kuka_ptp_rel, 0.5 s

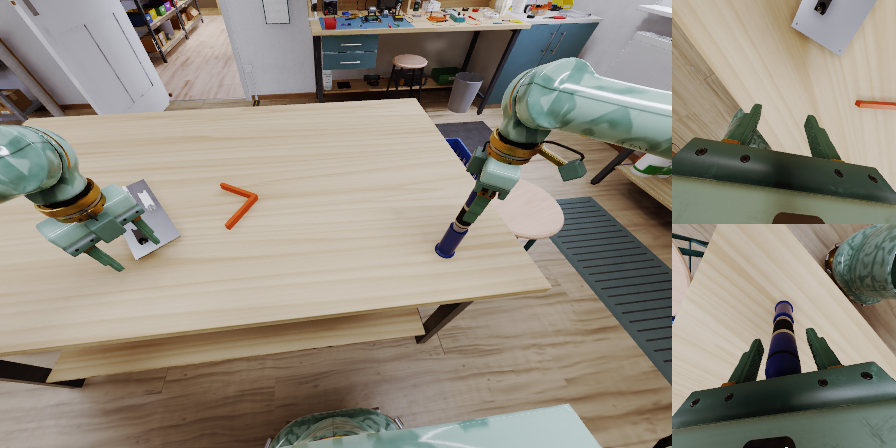R joints 105 64 -93 110 126 -109 26, 476 -323 170, 1 0 -100, -81 58 -1, 60. L joints 87 66 -78 110 120 -111 -51, 470 341 133, 0 0 -100, 76 -65 0, 60. Torso joints 252. Base. Camera 179 -9 520, 62 -8 -78, -12 -99 0

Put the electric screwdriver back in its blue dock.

R: PTP_REL {A1 2.34, A2 -0.14, A3 0.19, A4 -0.19, A5 3.02, A6 -2.55, A7 1.24}
L: PTP_REL {A1 -0.01, A2 0.05, A3 0.01, A4 0.04, A5 0.00, A6 0.02, A7 -0.02}
